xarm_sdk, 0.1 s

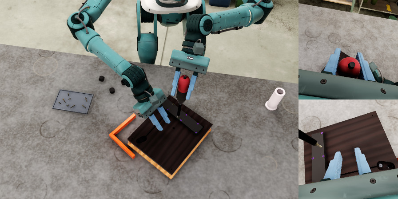R 646 -135 865, 49 45 -75, 66 -75 -2, 30. L 664 -93 1079, 74 -32 -59, -40 -92 0, 34. Base. Camera 1154 -239 1830, -54 6 -84, 10 100 0
right.set_servo_cartesian([646.1, -135.4, 865.4, -178.5, -41.8, 40.2])
right.set_gripper_position(228)
left.set_servo_cartesian([663.6, -93.0, 1079.2, 179.5, -53.7, -23.0])
left.set_gripper_position(265)
base.move(0.0, 0.0, 0.0)

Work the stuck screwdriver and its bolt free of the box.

right.set_servo_cartesian([633.3, -135.5, 875.8, -176.0, -53.8, 43.9])
right.set_gripper_position(153)
left.set_servo_cartesian([655.9, -113.5, 1086.6, 179.5, -53.7, -28.3])
left.set_gripper_position(81)
